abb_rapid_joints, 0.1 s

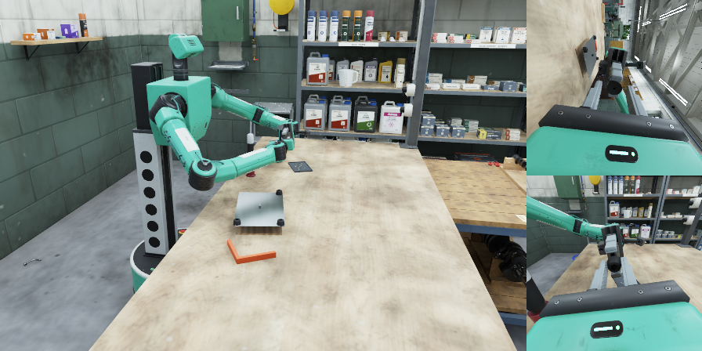R joints 52 41 -64 102 -33 38 -93, 565 -11 190, 0 100 0, 98 0 18, 25. L joints 55 42 -68 101 -28 37 -7, 564 11 189, -1 -100 0, -18 0 98, 46. Torso joints 555. Base. Camera 854 -1918 720, -19 92 -35, 98 20 0
T_ROB_R: MoveAbsJ [52.5,41.5,-63.7,101.6,-33.2,37.9,-92.6], vmax, fine, tool0;
T_ROB_R: g_MoveTo 25.5;
T_ROB_L: MoveAbsJ [55.0,42.3,-67.6,101.4,-28.1,37.0,-6.9], vmax, fine, tool0;
T_ROB_L: g_MoveTo 45.6;
Set_torso [554.9];
Set_base [0.0,0.0,0.0];

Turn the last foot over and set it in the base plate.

T_ROB_R: MoveAbsJ [52.4,43.2,-63.5,102.0,-33.3,39.0,-92.4], vmax, fine, tool0;
T_ROB_R: g_MoveTo 0.4;
T_ROB_L: MoveAbsJ [55.0,43.8,-67.3,101.5,-28.0,38.2,-7.0], vmax, fine, tool0;
Set_base [0.0,0.1,0.0];
